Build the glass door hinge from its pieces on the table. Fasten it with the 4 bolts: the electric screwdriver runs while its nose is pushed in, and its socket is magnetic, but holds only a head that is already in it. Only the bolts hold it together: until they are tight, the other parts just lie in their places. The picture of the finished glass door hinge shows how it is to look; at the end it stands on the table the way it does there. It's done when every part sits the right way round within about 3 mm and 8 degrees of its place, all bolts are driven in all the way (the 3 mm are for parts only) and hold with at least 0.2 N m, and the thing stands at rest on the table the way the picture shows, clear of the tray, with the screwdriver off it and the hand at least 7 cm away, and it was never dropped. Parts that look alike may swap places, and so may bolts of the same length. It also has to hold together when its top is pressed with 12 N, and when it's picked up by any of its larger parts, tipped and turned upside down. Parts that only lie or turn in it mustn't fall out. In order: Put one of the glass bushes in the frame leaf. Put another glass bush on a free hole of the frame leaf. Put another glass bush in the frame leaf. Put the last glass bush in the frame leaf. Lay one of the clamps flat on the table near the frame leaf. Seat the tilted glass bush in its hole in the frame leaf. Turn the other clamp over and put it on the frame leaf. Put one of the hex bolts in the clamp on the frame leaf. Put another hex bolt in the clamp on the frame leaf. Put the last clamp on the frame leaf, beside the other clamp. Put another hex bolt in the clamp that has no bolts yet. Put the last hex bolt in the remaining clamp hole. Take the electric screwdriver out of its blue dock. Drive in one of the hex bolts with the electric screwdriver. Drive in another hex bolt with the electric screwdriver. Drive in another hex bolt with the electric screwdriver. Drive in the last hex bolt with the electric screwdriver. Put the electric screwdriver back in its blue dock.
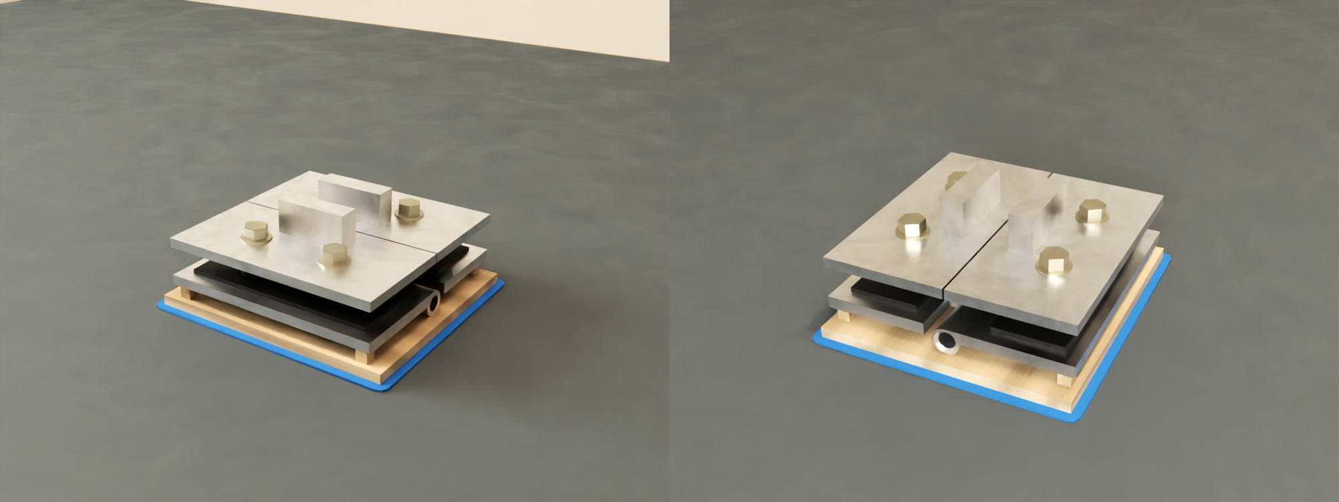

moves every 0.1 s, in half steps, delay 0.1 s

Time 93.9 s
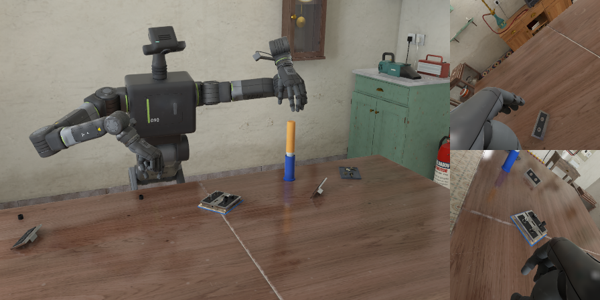C519 R433645597502600501599498489017t515524624i515569625m506543574r490540566l479539560e337616617 L557590631499600500466500594096t515512623i521394624m504394625r487393622l472396602e566588715

R458516512500488500500
R471510506500492500500
R484506504
hold
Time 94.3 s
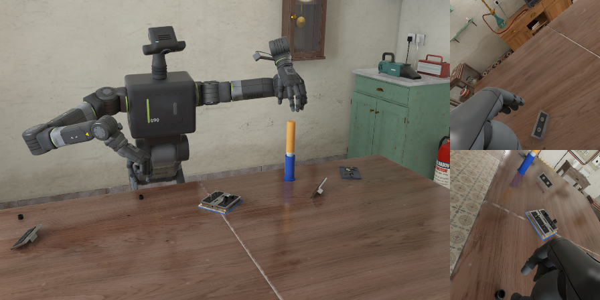C519 R424649599501600501600499499017t515524624i515569625m506543574r490540566l479539560e328616623 L557590631499600500466500594096t515512623i521394624m504394625r487393622l472396602e566588715

hold
hold
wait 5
R497504501
R496512500
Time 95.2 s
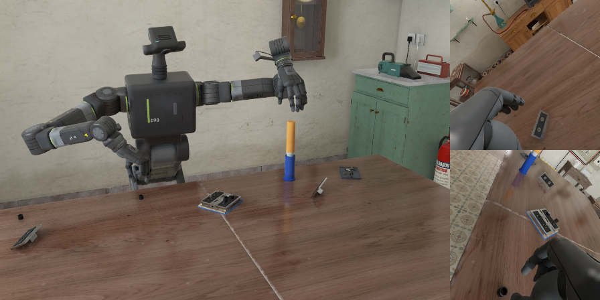C519 R423649599501600501600499499017t515524624i515569625m506543574r490540566l479539560e328616623 L557590631499600500466500594096t515512623i521394624m504394625r487393622l472396602e566588715

R495526501
R495536501
R496542502
R497542501
